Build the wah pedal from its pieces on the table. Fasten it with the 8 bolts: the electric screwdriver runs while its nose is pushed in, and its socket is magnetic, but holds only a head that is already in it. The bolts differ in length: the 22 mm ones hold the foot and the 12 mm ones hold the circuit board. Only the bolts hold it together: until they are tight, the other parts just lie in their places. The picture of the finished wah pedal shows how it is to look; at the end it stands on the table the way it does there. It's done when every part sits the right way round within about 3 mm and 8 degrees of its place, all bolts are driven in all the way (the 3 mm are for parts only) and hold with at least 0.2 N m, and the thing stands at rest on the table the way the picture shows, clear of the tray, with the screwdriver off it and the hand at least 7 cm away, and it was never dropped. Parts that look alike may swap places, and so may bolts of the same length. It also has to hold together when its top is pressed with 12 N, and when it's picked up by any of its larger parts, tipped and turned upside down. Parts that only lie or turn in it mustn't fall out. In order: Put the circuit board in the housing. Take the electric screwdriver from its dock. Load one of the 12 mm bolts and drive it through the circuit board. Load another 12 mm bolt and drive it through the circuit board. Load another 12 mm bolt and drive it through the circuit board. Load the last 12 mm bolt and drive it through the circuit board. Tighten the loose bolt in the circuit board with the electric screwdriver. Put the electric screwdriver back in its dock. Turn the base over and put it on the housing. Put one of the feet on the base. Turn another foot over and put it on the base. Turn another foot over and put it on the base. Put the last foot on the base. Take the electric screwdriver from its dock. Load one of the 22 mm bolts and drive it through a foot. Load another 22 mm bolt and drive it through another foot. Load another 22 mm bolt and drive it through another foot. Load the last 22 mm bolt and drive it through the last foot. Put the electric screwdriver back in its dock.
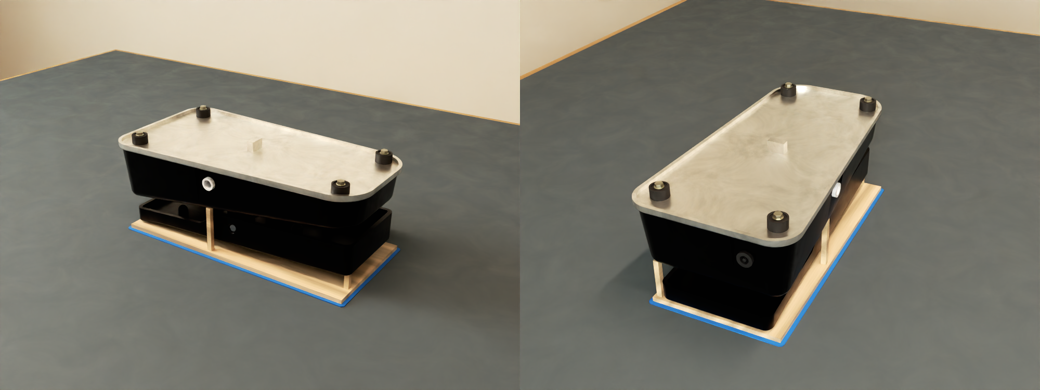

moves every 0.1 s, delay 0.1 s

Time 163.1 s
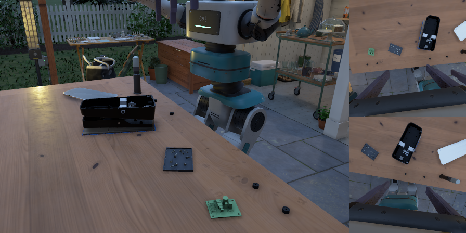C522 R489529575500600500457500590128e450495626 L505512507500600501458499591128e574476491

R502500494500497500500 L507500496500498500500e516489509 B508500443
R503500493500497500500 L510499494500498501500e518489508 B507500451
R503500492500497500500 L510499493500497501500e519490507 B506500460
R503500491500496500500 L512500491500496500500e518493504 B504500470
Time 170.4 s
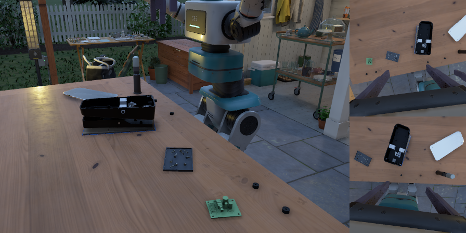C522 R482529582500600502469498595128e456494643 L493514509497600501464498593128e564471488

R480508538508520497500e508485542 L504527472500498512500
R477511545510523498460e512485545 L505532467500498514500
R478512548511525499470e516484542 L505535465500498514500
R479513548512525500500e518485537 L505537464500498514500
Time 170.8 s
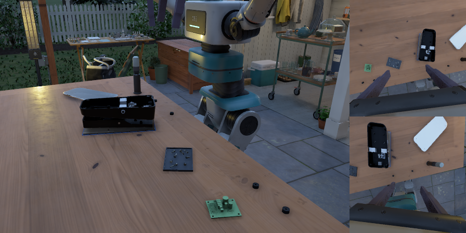C522 R474533598507599512497488599088e459488660 L494526497479598501463492593113e577485476

R478516547513525502500e514492529 L507537463499499513500
R477519546514524504500 L509537463499499511500
R476522545514523507500e502507521 L510536463499499510500
R477525544513522510500 L510536462499499509500
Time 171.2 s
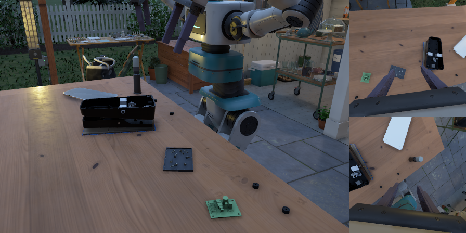C522 R464541621512595529538469587064e465486677 L498544479458591500464483592090e591525465

R480528542512521514500 L510536461499499508500
R481533538510520517500 L510537460499499507500e504570515
R483538532508519519500 L511536460498499505500
R485542527506517521500e502509514 L511535461498500504500
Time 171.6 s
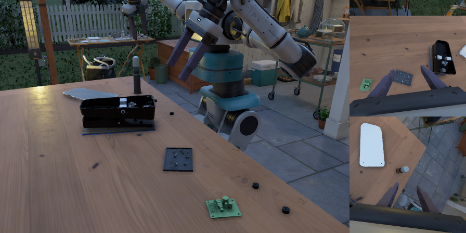C522 R456552637506591540566467567064e466490684 L501558465447585500466479592090e592551468

R488543521503514521500 L511535460498500503500
R491542515501512520500 L511536459498500502500
R493539509499510518500 L513536461498501500500
R496531505498507515500e496507500 L514536462498502499500
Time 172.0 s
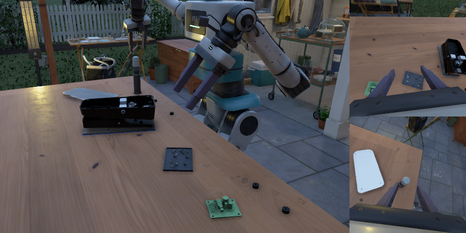C522 R451571647488588546587487548064e466495689 L505573448442582498468479592090e594567476

R498517502498503508500 L516536463498502498500
L517537462498502496500
L517538462498503493500
L518539462497504491500
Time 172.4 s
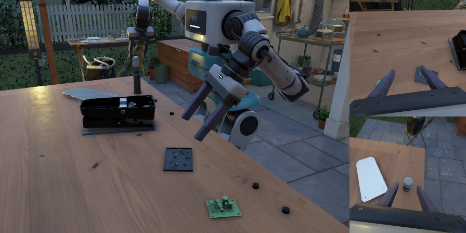C522 R450579648479587545591500542064e464497689 L511589431444583499471482594090e595570479

L518539465497505489500
L519537468498506486500
L521535470498506483500
L522533472497507481500
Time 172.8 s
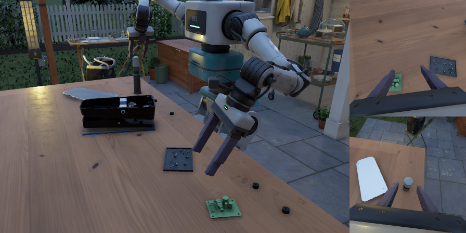C522 R450579648479587545591500542064e465497689 L520608415461592501478490597090e591560471

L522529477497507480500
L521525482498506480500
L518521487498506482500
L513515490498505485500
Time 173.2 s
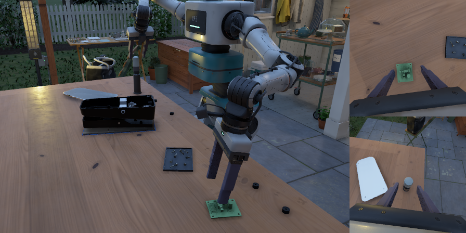C522 R450579648479587545591500542064e465497689 L528620407486599501486497599090e582555467

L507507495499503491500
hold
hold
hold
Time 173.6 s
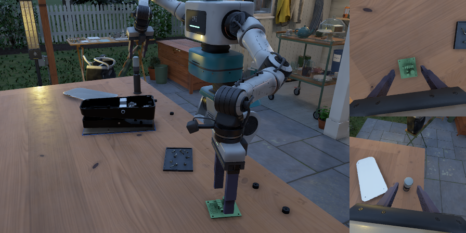C522 R450579648479587545591500542064e465497689 L531624405500600500491500600090e574556466

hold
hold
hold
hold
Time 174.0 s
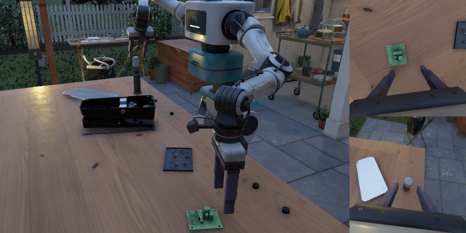C522 R450579648479587545591500542064e465497689 L531624405500600500491500600090e575556466

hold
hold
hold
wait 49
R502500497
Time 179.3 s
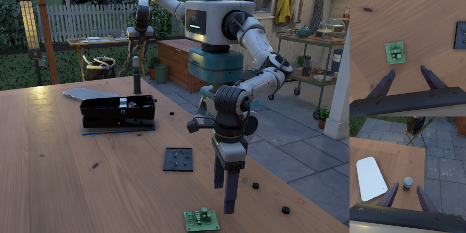C522 R450579648479587545591500542064e465497689 L531624405500600500490500600090e575556466

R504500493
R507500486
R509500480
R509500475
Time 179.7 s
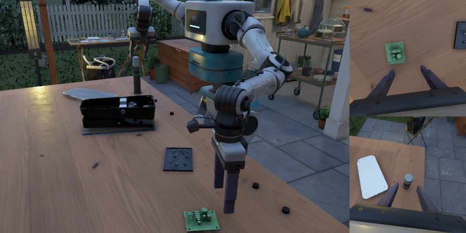C522 R452579644479587545591500542064e463496685 L531624405500600500490500600090e575556466

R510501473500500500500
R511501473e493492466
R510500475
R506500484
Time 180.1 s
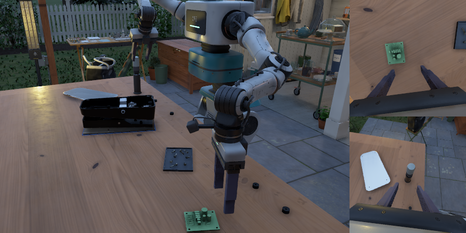C522 R456579632479586546591500542064e459492671 L531624405500600500490500600090e575556466

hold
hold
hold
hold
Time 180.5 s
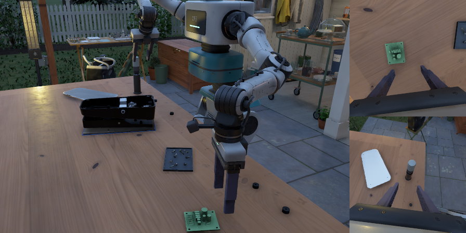C522 R457579630479587545591500542064e458492667 L531624405500600500490500600090e575556466

R500500500
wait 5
B498500501
R500500498 L503500500500499500500 B490500505
R500500495500499500500 L509500499500498500500 B478500513
R500499492500498501500 L518499498500498500500 B464499521
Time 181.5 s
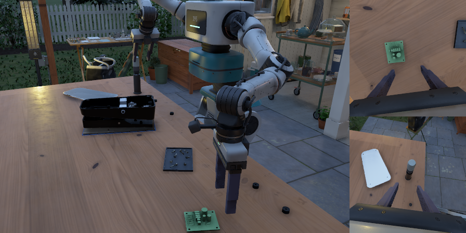C522 R459580629479587545590500543064e461492666 L536624405501600500488500599090e582555468

R500498490500497501500 L522499498500497501500 B452499527
R499499490500497500500 L521499498500497501500 B444499530
R500500492500497500500 L516499499500498500500 B440498533
R500500494 L511500500500499500500 B440498533
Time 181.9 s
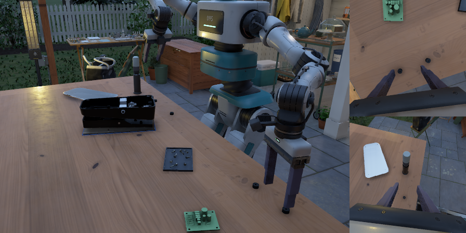C522 R474579625474586543585500553064e472492662 L574624411500600500478500598090e611554477

R499500497 L505500501 B444498531
R499500500 L499500500 B452499527
R499501504500501500500 L492500499 B462499522
R499501507500502500500 L486500499500502499500 B475499515
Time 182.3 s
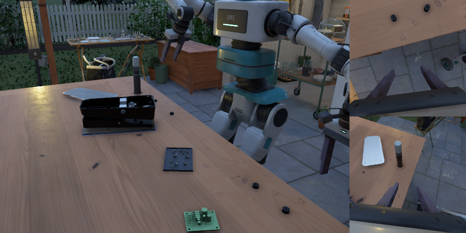C522 R494579625469586540579500562064e489492662 L617624423500600500468500595090e647553493

R499501510500503500500 L481500499500503499500 B489500507
R498501510 L480501499500503500500 B504500506
B519500514
R498500496 L505501500501499499500 B533501525
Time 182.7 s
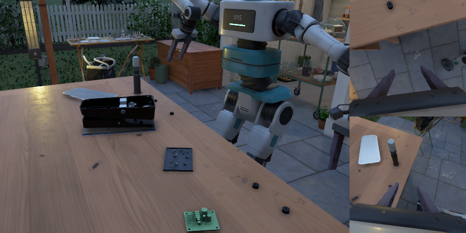C522 R499579629468586539579501562064e492492666 L622624427500600500468500595090e651555496

R499500488500498499500 L520501502501497499500 B545502535
R500501485500496499500 L526502504500496500500 B554502542
R500501487500496500500 L523500505500496500500 B558502546
R499500492 L516499505500497500500 B558502546
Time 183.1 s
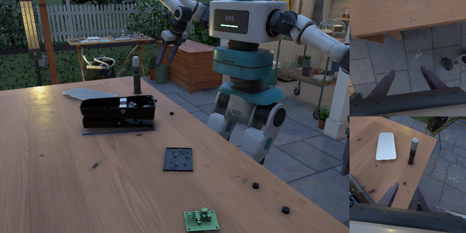C522 R484579605464587535570500571064e474492642 L633624420500600500456500590090e653553493

R500500496500499500500 L508500503 B555502543
R501500500 L499500500 B547502538
R500500505500501500500 L491500496500502500500 B536502529
R499499511500503500500 L484500493500503500500 B522501518
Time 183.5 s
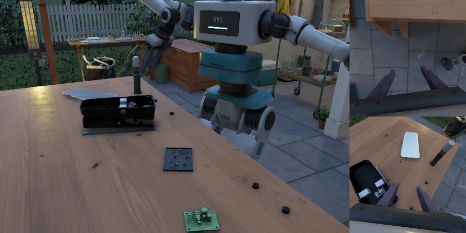C522 R468580573460587529558500581064e454492608 L643624413500600500442500582090e653551488

R498499515500504501500e498497511 L476499490500504500500 B509500505
R497500519500505501500 L468499488500505500500 B503500491
R497499522500506500500 L462499487500506500500 B506500475
R495500523500507500500 L456500485500507500500 B513499459
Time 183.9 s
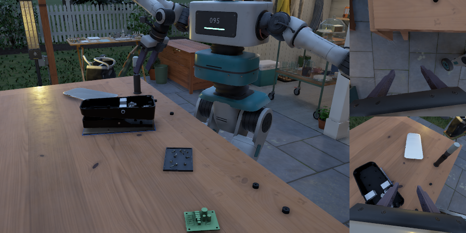C522 R464579574461586532563500578064e448492610 L629624405500600500447500585090e637556477

R495501524500507500500 L453500486500507499500 B519499446
R498501522500506500500 L457500490500506499500 B523499437
R501500518500505500500 L467500494499505500500 B524499433
R502500512500504500500 L478500497499504500500 B523499433
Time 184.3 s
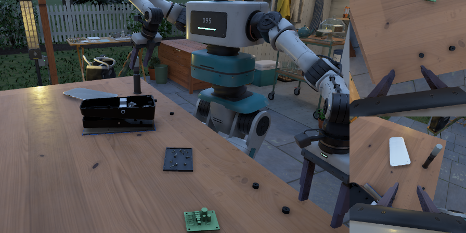C522 R457579593469586540579500561064e446493628 L579624390500600501468499595090e605557461

R501500505 L490500500 B521499437
R499499498500499500500 L504500500499499500500 B518499446
R498499492500497500500 L517501499500497500500 B514499459
R497500485501496500500 L530500497500495501500 B509499475
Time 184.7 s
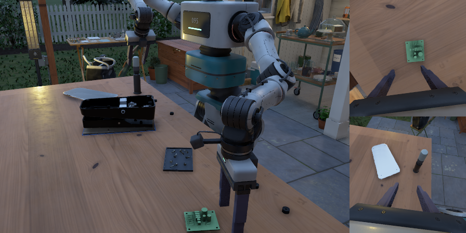C522 R452579611479587545591500542064e449493648 L526624386501600500490500600090e565558449

R495500480501494500500e497495479 L540499496500494501500 B503500490
R495499478500494500500 L543500495500494501500
R497499482500495500500 L536500497500495501500
R498501489500497500500 L521500499500497500500
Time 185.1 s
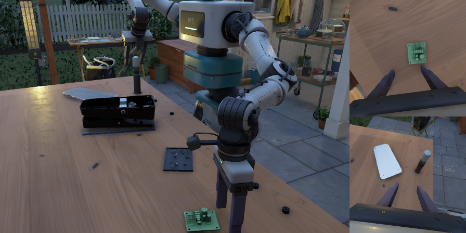C522 R450579606477586545589500546064e448492643 L533624384500600500486500599090e573557448

R498501496499498500500 L508500500
R499500499 L503499500
hold
L500500500
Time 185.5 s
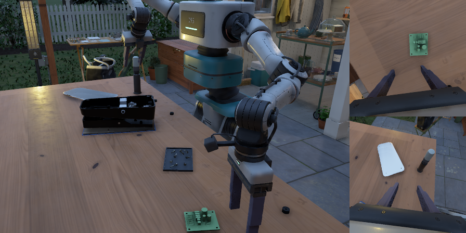C522 R449579603476587544587500549064e448492640 L539624384500600500483500599090e578556448

hold
R500500500
hold
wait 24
L498499501
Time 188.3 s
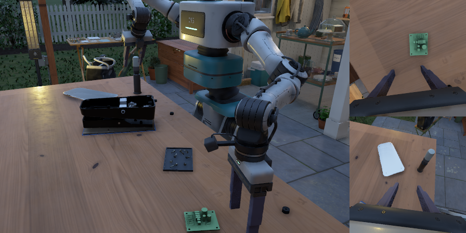C522 R449579603476587544587500549064e448492640 L539624384500600500483500599090e578556448

L494499504500501500500
L487498507500502500500
L479498511500503499500
L472498513500504499500
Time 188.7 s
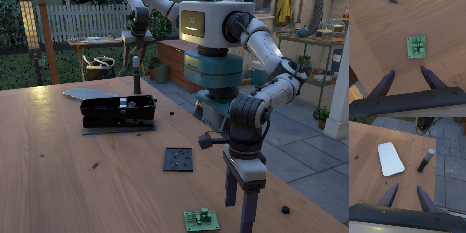C522 R449579603476587544587500549064e448492640 L535623386501600500485500599090e578556449

L467500515500504500500
L466501514500504501500
L468503511501504501500
L476504506501503501500
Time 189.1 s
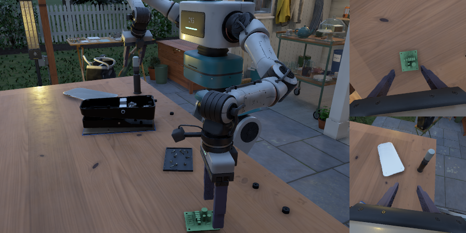C522 R449579603476587544587500549064e448492640 L519623393500600500492500600090e569560449

L489502502
L498500500
hold
hold
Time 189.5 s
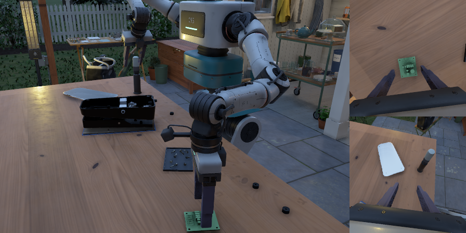C522 R449579603476587544587500549064e448492640 L516624393500600500493500600090e567560449

hold
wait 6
L500502500
L499504500
L499508501
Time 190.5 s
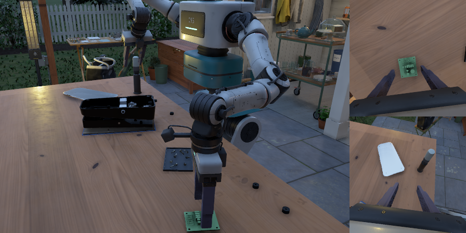C522 R449579603476587544587500549064e448492640 L516625393500600500493500600090e567560449

L499511501
L499513500
L499513499
L500511499
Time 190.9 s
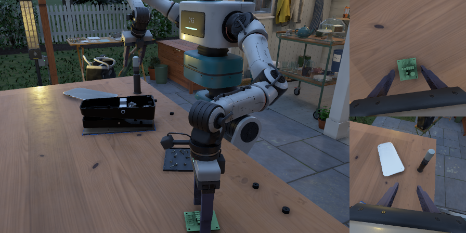C522 R449579603476587544587500549064e448492640 L516629394500600501494499600090e566562450

L501508500
L500505500
hold
hold
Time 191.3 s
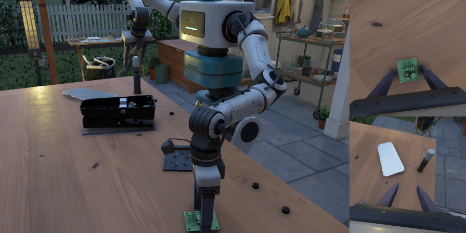C522 R449579603476587544587500549064e448492640 L516632393500600500493500600090e565563450

L500501500500500500460
L500501500500500500460
L500501500500500500460
hold
L500501500500500500460
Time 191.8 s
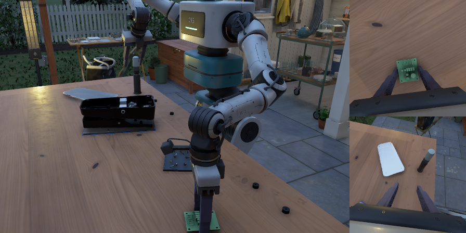C522 R449579603476587544587500549064e448492640 L516632393500600500493500600066e565563450

L500501500500500500490
L500501500500500500490
L500500500500500500490
L499497500
L499492501
L499486500
L500485500
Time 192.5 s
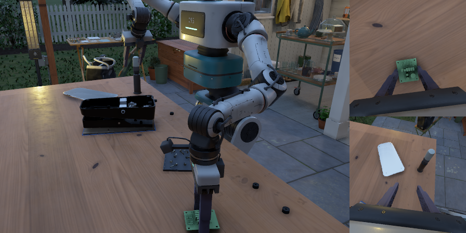C522 R449579603476587544587500549064e448492640 L516630394500600500493500600066e566562450

L501486500
L501490501
hold
hold
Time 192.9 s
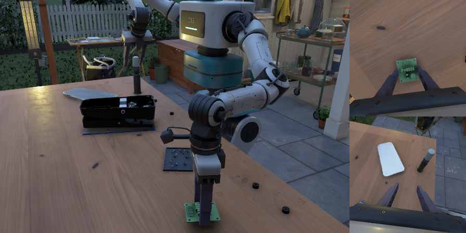C522 R449579603476587544587500549064e448492640 L516625394500600500493500600066e567561449

hold
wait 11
L499500500 B498500497
R501500505500501500500 L492500501500501500500 B489500484
R503500513500503500500 L478499505500504500500 B478501467
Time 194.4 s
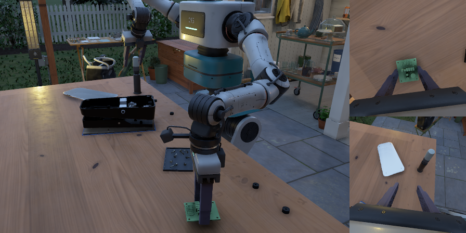C522 R450580604476587544588500548064e450492644 L515625394500600500494500600066e565561450

R506500521500505500500 L466498510499506500500 B470501456
R506500518500505500500 L470498510499505500500 B471501459
R502500506 L489500504499501500500 B481500473
R496499490500498500500 L515501492500497500500
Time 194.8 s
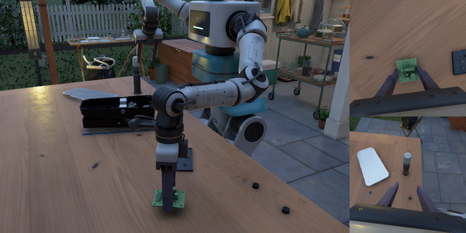C522 R466580626484587547595500533064e467493662 L494625408501600500512500599066e552561455

R492500480500495500500 L531502485501495500500
R493500482500495500500 L530501487501495500500
R497500490500497500500 L519500494
R499500497 L508499499500499500500
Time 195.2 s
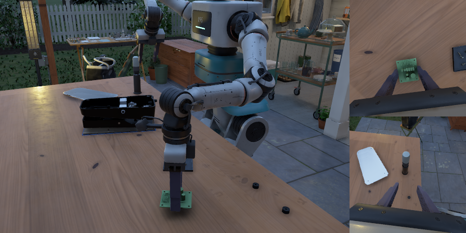C522 R465579622482587547593500536064e469492659 L502625405501600500507500600066e559561453

hold
hold
R500500500
hold
hold
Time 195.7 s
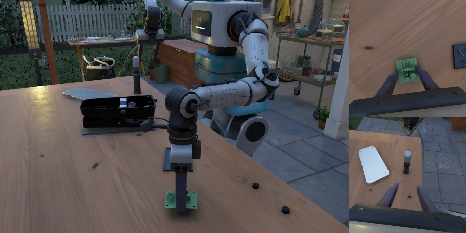C522 R465579621482587546593500537064e468492658 L504625405501600500507500600066e561561453

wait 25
R498500503 L500498502499498498500
R495500507 L499495506498496496500
R491499514 L495492513497494494500
R487497520501499500500 L492489520497491492500
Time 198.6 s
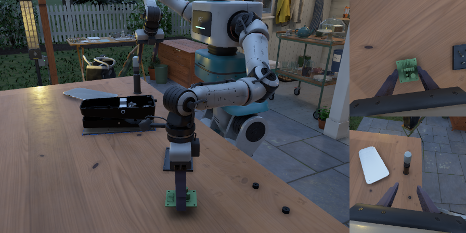C522 R464579622482587546593500537064e469493660 L504624406503600499504501600066e561561453

R483496527 L489486527495488490500
R481496532501499501500 L487483534494486489500
R480497534500498501500 L484481539494485489500e474502507
R481498533500497500500 L481480542495485491500e474491502
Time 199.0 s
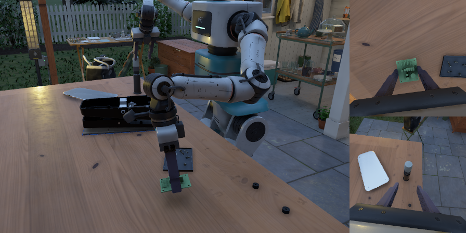C522 R456578635481586547592500538064e474497677 L498617420520598492485511598066e551563456

R486502529500497500500e516510529 L478482543495486493500e477478497
R491505525 L478485543495486495500e478472496
R495503515 L478486543495487496500e476472499
R498501505500499500500 L476486544496487497500e473474503
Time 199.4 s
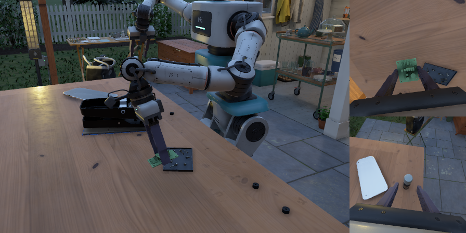C522 R451579647480587546591500541064e480501688 L489610438531594489466522591066e541552455

L475486544496487499500e471477507
L475487544496487500500e470480511
L474488545496487500500e469482514
L474489545496487501500e469485517
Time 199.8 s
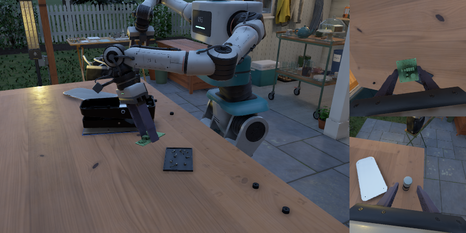C522 R451579648479587545591500542064e480501688 L480604455535593488452529583066e531545458

L473489544496488501500e470486519
L473490544496488502500e470482521
L472492544496487503500e471480523
L471493544496487504500e472477526
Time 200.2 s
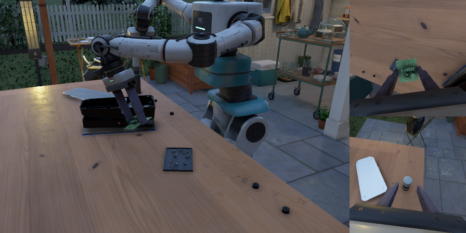C522 R451579648479587545591500542064e480502688 L469600475537592488437534570066e517539467

L472495543496487504500e474478528
L471495543497486505500e477482529
L471496543497485507500
L470497543497485507500
